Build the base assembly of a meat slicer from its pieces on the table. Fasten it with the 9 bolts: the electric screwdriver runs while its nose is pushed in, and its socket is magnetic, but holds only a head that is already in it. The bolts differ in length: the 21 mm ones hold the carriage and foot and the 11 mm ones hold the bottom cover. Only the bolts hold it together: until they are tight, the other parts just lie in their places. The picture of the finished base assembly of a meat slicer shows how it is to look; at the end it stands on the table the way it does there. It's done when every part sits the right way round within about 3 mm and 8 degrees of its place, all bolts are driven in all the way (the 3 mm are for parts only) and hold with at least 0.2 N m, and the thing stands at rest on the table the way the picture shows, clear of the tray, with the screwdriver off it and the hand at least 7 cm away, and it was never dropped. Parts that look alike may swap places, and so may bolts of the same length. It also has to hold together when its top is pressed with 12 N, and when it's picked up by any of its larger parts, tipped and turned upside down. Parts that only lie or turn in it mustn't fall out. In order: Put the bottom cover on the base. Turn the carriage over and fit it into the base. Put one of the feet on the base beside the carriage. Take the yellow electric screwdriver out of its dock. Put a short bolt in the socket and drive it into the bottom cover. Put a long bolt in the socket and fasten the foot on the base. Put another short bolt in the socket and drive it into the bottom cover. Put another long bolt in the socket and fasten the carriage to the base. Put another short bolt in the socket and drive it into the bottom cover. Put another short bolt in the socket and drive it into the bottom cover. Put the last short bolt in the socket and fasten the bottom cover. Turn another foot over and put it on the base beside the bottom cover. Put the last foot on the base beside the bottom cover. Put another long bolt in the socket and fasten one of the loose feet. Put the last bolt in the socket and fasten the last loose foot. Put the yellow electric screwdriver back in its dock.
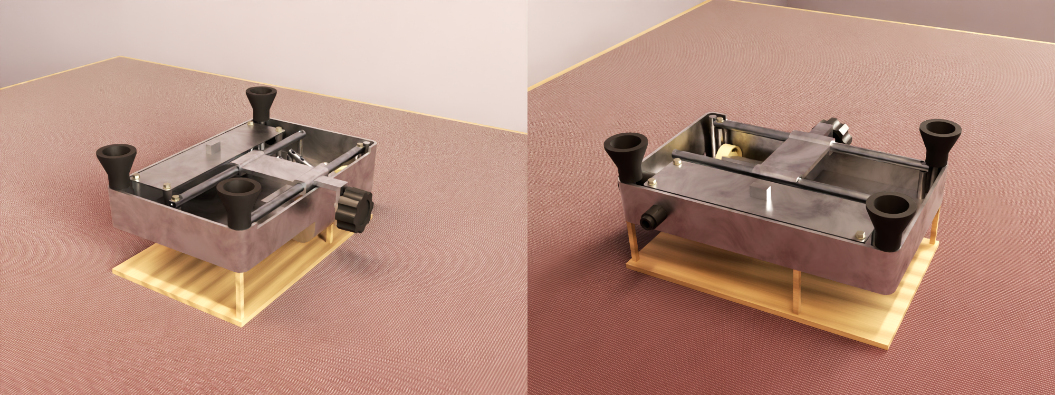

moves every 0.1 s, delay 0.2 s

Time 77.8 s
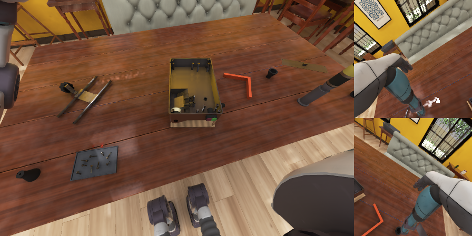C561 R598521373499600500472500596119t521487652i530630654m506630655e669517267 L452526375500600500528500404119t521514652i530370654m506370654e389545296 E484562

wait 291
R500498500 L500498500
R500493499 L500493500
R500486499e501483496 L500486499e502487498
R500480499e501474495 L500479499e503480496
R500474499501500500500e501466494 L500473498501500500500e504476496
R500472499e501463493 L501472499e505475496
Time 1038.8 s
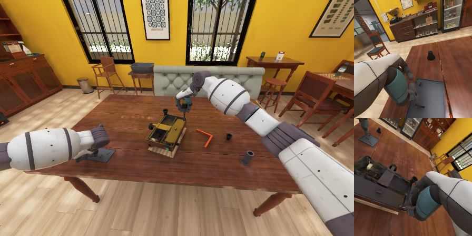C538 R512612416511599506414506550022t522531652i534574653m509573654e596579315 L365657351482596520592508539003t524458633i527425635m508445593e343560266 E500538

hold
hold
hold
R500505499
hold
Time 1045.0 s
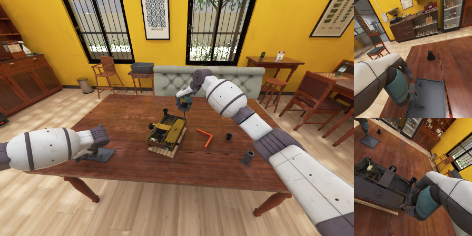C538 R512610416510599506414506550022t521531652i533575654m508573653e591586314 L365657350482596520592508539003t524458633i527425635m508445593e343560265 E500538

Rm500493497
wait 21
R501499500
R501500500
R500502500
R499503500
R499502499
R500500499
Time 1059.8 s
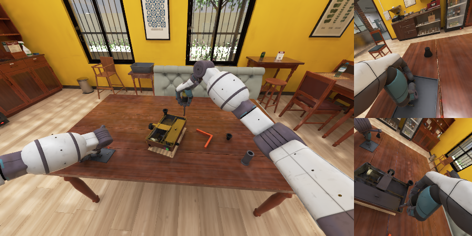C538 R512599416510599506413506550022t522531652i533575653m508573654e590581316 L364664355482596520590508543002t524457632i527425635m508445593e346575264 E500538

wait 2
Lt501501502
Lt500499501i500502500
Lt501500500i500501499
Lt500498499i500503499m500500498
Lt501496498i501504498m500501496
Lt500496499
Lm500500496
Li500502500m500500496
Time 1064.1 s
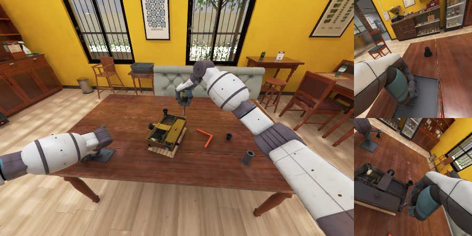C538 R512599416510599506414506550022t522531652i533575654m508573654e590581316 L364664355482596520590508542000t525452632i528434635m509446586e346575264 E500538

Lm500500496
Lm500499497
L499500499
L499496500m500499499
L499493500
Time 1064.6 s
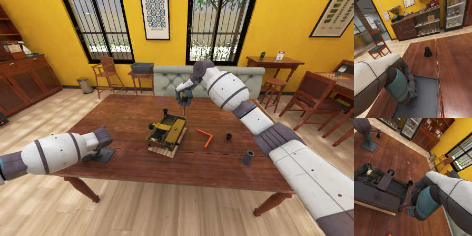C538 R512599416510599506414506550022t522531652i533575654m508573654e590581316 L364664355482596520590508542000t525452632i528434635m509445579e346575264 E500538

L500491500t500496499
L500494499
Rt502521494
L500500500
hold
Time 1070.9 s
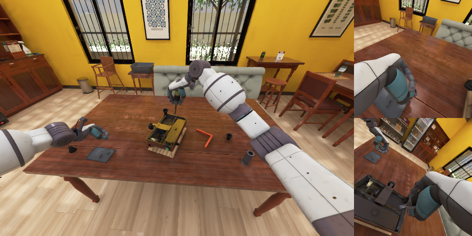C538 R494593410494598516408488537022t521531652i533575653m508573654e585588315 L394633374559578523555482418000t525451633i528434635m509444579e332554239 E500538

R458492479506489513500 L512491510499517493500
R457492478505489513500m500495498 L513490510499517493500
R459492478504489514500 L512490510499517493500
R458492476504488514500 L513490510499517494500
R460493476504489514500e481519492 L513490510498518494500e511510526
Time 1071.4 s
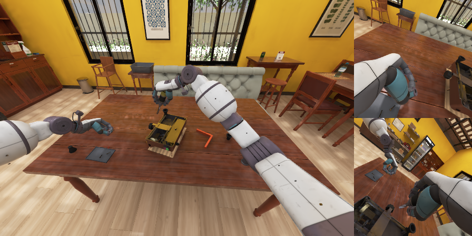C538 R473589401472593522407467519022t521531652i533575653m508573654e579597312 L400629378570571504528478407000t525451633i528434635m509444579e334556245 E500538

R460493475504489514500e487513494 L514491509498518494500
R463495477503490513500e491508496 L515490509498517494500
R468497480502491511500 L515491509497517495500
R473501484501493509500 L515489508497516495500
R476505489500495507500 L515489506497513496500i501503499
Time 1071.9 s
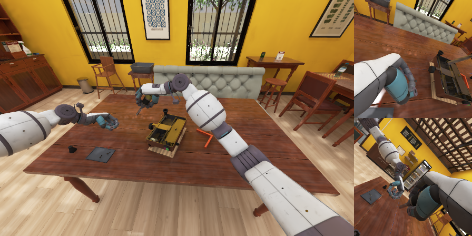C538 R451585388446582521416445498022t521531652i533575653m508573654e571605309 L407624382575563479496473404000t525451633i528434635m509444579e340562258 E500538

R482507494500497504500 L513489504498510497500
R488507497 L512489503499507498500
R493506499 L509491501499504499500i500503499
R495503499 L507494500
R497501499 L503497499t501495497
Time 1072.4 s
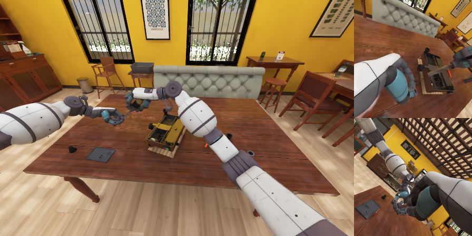C538 R439588383436575517423437491022t521531652i533575653m508573654e563610306 L415617384572557461473471408000t525451633i528434635m509444579e348565271 E500538

L502499499
hold
hold
hold
hold
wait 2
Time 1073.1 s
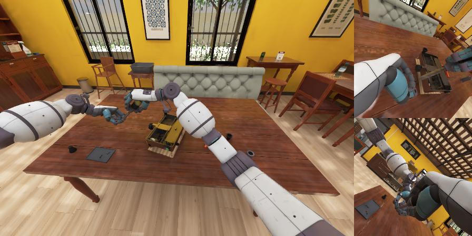C538 R438589383436575517423437491022t521531652i533575653m508573654e562611306 L416616384572556460472470409000t525451633i528435635m509444579e348565271 E500538

hold
hold
hold
hold
hold
hold
hold
hold
hold
hold
hold
hold
hold
hold
hold
hold
Li500502499
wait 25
R502502499501499502500
R503506499501500505500
R505511499501500507500
R506512498501500508500
R506512498501501509500
R506512498501501509500
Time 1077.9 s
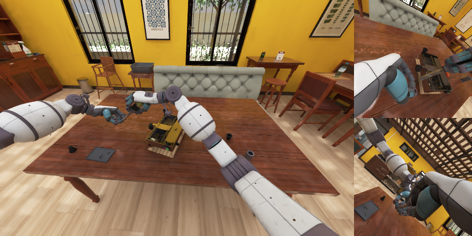C538 R439591383431570518428431490022t521531652i533575653m508573654e562617301 L416616384572556460472470409000t525451633i528434635m509444579e348565271 E500538

R503510499501500506500e499513488 L499499500
R500507500501500503500
R497503500 L500499500
R497503499501500499500
R498500500501499499500
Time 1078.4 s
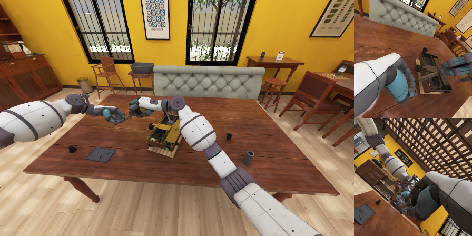C538 R440596382423561519436424489022t521531652i533575653m508573654e560624295 L416616384572557460472470409000t525451633i528434635m509444579e348565271 E500538

R499499500501499499500
R498497501502498499500
R497497501502497497500
R494495502503495494500
R492492503504492490500
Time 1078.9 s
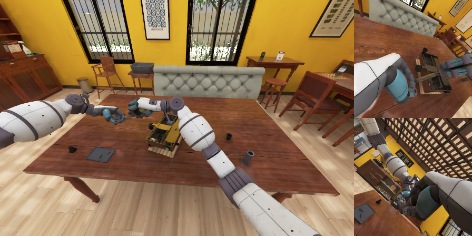C538 R439596383424562519436425486022t521531652i533575653m508573654e559622297 L416616384572556460472470409000t525451633i528434635m509444579e348565271 E500538

R493491504504491489500
R495494503504492492500
R499497501499499496500
R501498500492507498500
hold
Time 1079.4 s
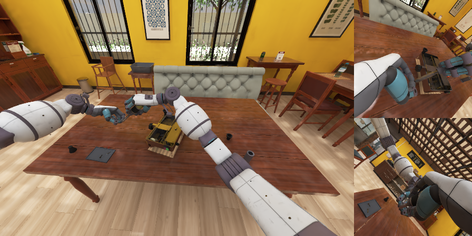C538 R436594384431571514429435473022t521531652i533574653m508573654e557611306 L416616384572556460472470409000t525451633i528434635m509444579e348565271 E500538

R502499499499501500500
R501499500502498500500
hold
hold
hold
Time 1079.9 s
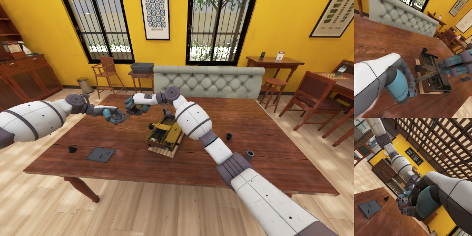C538 R436594384432572514427434480022t521531652i533575653m508573654e558612305 L416616384572556460472470409000t525451633i528434635m509444579e348565271 E500538

hold
hold
hold
hold
hold
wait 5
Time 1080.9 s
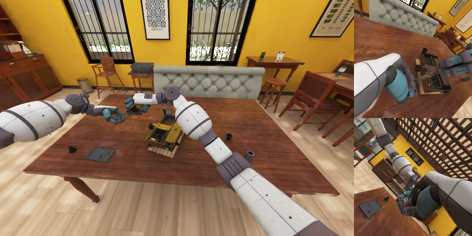C538 R436594384432572513427434480022t521531652i533575653m508573654e558612305 L416616384572556460472470409000t525451633i528434635m509444579e348565271 E500538

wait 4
R501499499
hold
Ri498487496
hold
hold
hold
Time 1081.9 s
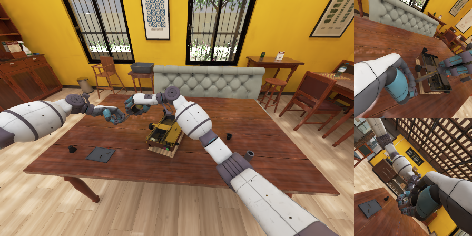C538 R436594384432572514427434480022t521531652i533575654m508573654e558612305 L416616384572557460472470409000t525451633i528434635m509444579e348565271 E500538

hold
R501498500
R502497500
R503496499
R505495499
R505495499 Lt500495497i500504499
R504495500 Lt499497499i501505497
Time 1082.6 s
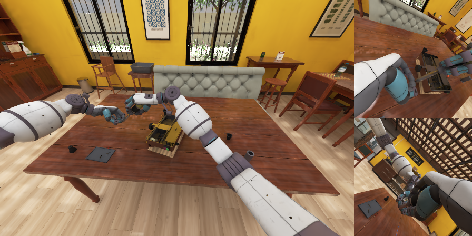C538 R437594384432572514427434480022t521531652i533574654m508573654e558612305 L416616384572557460472470409000t525451633i528434636m509444579e348565271 E500538

R503494500
R504493500
R504493500 Li501504498
R504494501
hold
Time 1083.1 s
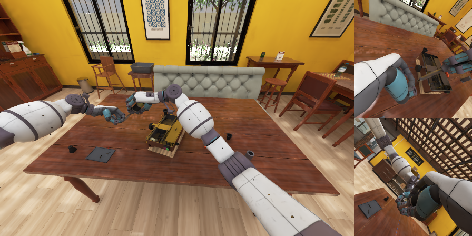C538 R439592384432572513427435480022t521531652i533574654m508573654e560611306 L416616384572556460472470409000t525449632i528435635m509444579e348565271 E500538

R501497500
L500501500
hold
hold
hold
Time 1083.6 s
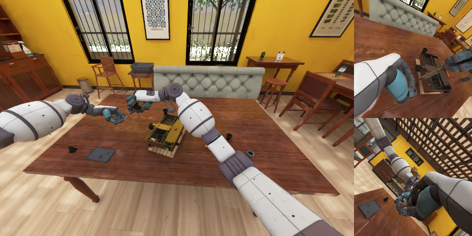C538 R440590384432572513427435480022t521531652i533574654m508573654e560611306 L416616384572556460472470409000t525449632i528435635m509444579e348565271 E500538

hold
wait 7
Ri498487495
hold
hold
hold
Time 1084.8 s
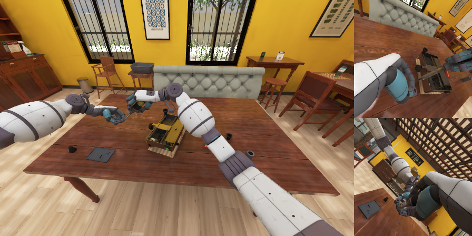C538 R440590384432572513427435480022t521531652i534574654m508573654e560611306 L416616384572556460472470409000t525449632i528435635m509444579e348565271 E500538

Ri498488495
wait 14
R502498500
R505496499 L496500500
R509493499500501499500 L491501501
R514492497500502496500t503521494e517494503 L482501502t500501500i500500499m500501503
R519493496500503493500 L474501502t500505501i499494500m500502509
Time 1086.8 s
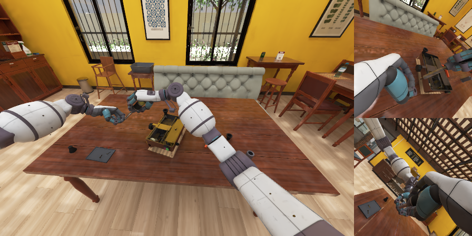C538 R442589384432572514427435480022t521531652i534574653m508573654e562611306 L414617385572556460472470409000t525449632i528435635m509444579e348565271 E500538

R523497493499506489500 L464500502t500508501i499491500m500499510e499496500
R525502491498508487500 L460500501m500499509
R526504490498508486500 L461499501m500500506
R526505490497508485500 L467500500m500501504
R525504491497508485500 L476500500
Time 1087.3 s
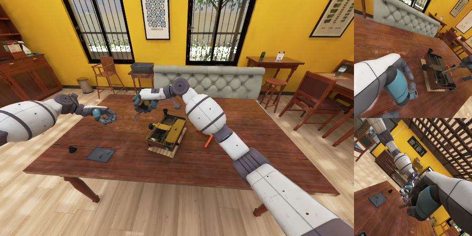C538 R452589381446582518416448488022t522531652i534574653m508573654e573607307 L399617385572556460473470409000t525457633i527427635m509445590e348564271 E500538

R525505491496508485500 L485500500
R524505490496508485500 L494500500
R523505489496509485500
R523506489495509485500
R522507489494508485500
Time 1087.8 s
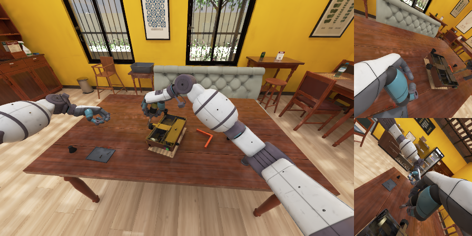C538 R466593376473594519404471504022t522531652i534574653m508573654e586600308 L390617386572556460472470409001t525458633i527426635m509446593e348565272 E500538

R522508490494508485500e512482505
R520509489494508486500
R518511491495507488500
R515513492496506490500
R509514495497504493500
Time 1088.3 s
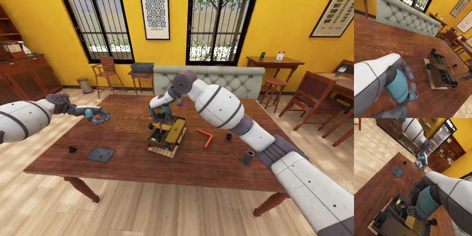C538 R479598370500599512402497521022t522531652i534574653m508573654e593592310 L390617386572556460472470409001t525458633i527426635m509446593e348565272 E500538

R504513497
R501510499
R500506499i497487495
hold
R500499500
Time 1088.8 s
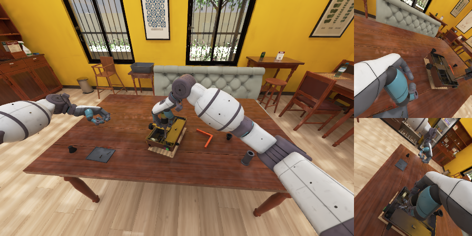C538 R483605368508599509403506525022t522531652i534575653m508573654e595592309 L390617386572557460472470409001t525458633i527426635m509446593e348565272 E500538

hold
hold
hold
hold
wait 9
Rt502520495
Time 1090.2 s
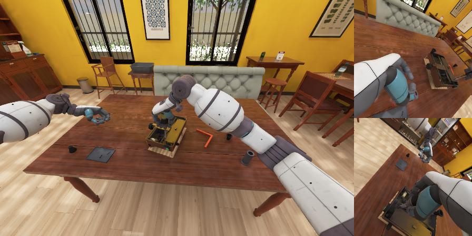C538 R483606369508599509403506525022t522531652i533575654m508573654e595592309 L390617386572557460472470409001t525458633i527426635m509446593e348565272 E500538

hold
hold
hold
Ri498487495
hold
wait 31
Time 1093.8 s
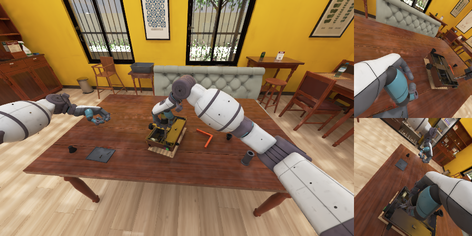C538 R483606369508599509403506525022t521531652i534575653m508573654e595592309 L390617386572557460472470409001t525458633i527426635m509446593e348565272 E500538

hold
hold
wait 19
R497500500499500497500
R494502501498500494500
R491503502498500491500
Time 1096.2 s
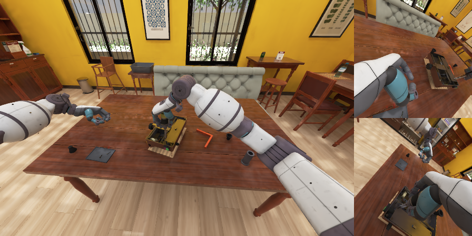C538 R483606369508599509403506525022t521531652i534575653m508573654e595592309 L390617386572557460472470409001t525458633i527426635m509446593e348565272 E500538

R491504502497500491500
R493504502498500493500
R497504501499500496500
R499502500
R499500500
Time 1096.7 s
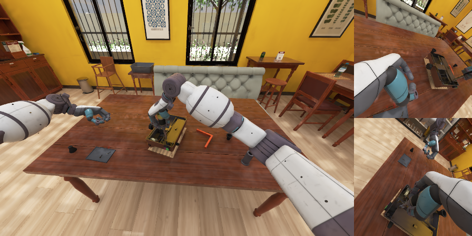C538 R480608369521598504405519525022t521531652i534575653m508573654e587588314 L390617386572556460472470409001t525458633i527426635m509446593e348565272 E500538

R498500500
hold
hold
R501499500500500501500
R502498500501500502500
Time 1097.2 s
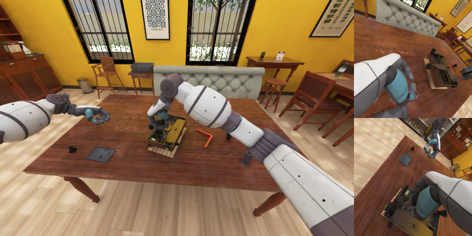C538 R479609370522597505405520524022t521531652i534574653m508573654e586588315 L390617386572557460472470409001t525458633i527426635m509446593e348565272 E500538

R502498499501500503500t503520494
R502499499501500503500
R502499499
R502499499500500502500
R502499499500500503500
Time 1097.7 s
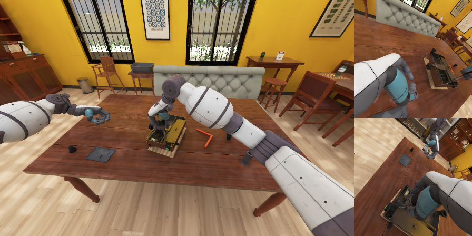C538 R479609370519598506405517525022t522531652i534574653m508573654e587589313 L390617386572557460472470409001t525458633i527426635m509446593e348565272 E500538

R503499499501500503500
R503498499
R503497499501500502500
R502498499500500503500
R502499499500500503500
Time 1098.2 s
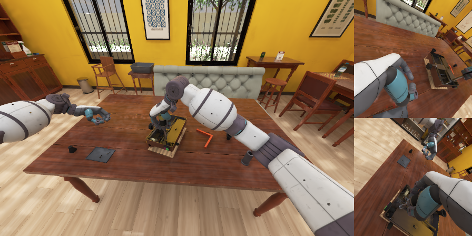C538 R481609369515599507404513525022t522531652i534574653m508573654e591591312 L390617386572557460472470409001t525458633i527426635m509446593e348565272 E500538

R502499499
R503499499501500502500
R503499499501500503500
R503499499
R502498499500500502500
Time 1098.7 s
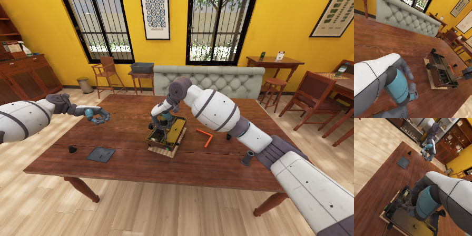C538 R482609369511599508404509525022t522531652i534574653m508573654e594593309 L390617386572556460472470409001t525458633i527426635m509446593e348565272 E500538

R501499499
R500501499
hold
hold
hold
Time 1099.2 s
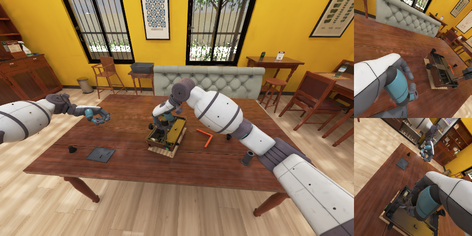C538 R483609369509599508403506525022t522531652i534574653m508573654e594594309 L390617386572557460472470409001t525458633i527426635m509446593e348565272 E500538

hold
hold
hold
hold
hold
hold
hold
hold
hold
hold
hold
hold
hold
hold
Rt502520495
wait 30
R500499500
R500500500
R500501500
R500502500
R500503500
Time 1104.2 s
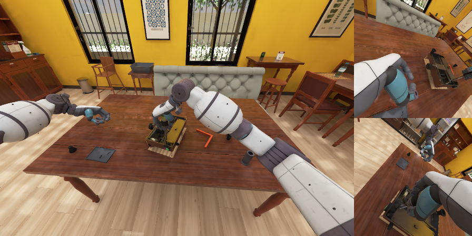C538 R483609369509599508403506525022t521531652i534574653m508573654e594594308 L390617386572557460472470409001t525458633i527426635m509446593e348565272 E500538

R500503499
hold
R500503500
Rt503520495
R500503500
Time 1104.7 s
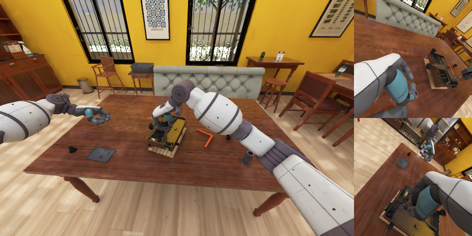C538 R483610369509599508403506525022t521531652i534574653m508573654e594594308 L390617386572557460472470409001t525458633i527426635m509446593e348565272 E500538

R500503500
hold
hold
R500504500
hold
hold
